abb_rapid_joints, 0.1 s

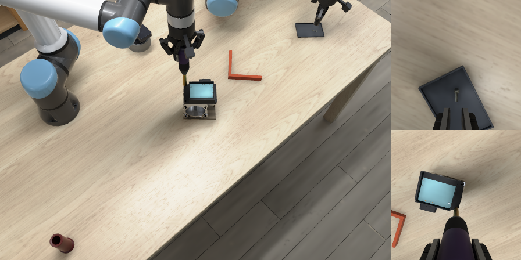R joints 36 -4 102 98 90 61, 353 -42 293, 0 1 -100, -42 -91 -1, 35. L joints -44 3 132 134 90 159, 439 604 74, 0 0 -100, 40 -92 -1, 13. Camera 916 -481 1163, -34 30 -89, 66 75 0
T_ROB_R: MoveAbsJ [35.9,-4.1,102.1,98.5,89.8,60.7], vmax, fine, tool0;
T_ROB_R: g_MoveTo 35.5;
T_ROB_L: MoveAbsJ [-44.3,2.7,131.6,134.3,90.2,159.4], vmax, fine, tool0;
T_ROB_L: g_MoveTo 13.0;

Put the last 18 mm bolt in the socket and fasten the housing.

T_ROB_R: MoveAbsJ [36.1,-3.9,102.4,98.8,90.4,61.0], vmax, fine, tool0;
T_ROB_R: g_MoveTo 23.4;
